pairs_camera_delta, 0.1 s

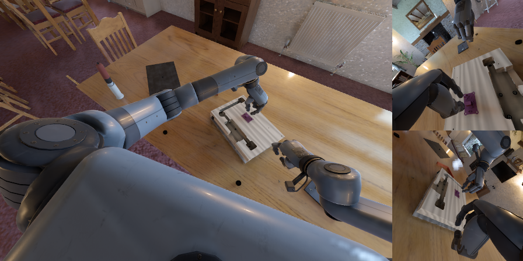R 336 103 536, 20 37 91, -18 -89 41, 1, tips 17 34 107, 25 59 109, 6 44 75, -13 40 67. L 270 -99 658, 0 46 89, -83 -50 26, 0, tips 16 -34 124, 24 -58 125, 6 -44 75, -13 -40 66. Base. Head 21 62. Camera 649, 0 -47 -88

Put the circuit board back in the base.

R: position x=+0 y=+0 z=+0 rotation rx=-0.1 ry=-0.1 rz=-0.1 grip=-1 thumb thumb_x=+0 thumb_y=+0 thumb_z=+0 index index_x=+0 index_y=-1 index_z=+0 middle middle_x=+0 middle_y=+0 middle_z=-1 ring ring_x=+0 ring_y=+1 ring_z=+0 | L: position x=+0 y=+9 z=+16 grip=-1 thumb thumb_x=+0 thumb_y=+0 thumb_z=+0 index index_x=+0 index_y=+0 index_z=+0 middle middle_x=+0 middle_y=+0 middle_z=+0 ring ring_x=+0 ring_y=+0 ring_z=+0 | base forward=+0 left=+0 turn_left=+0.0
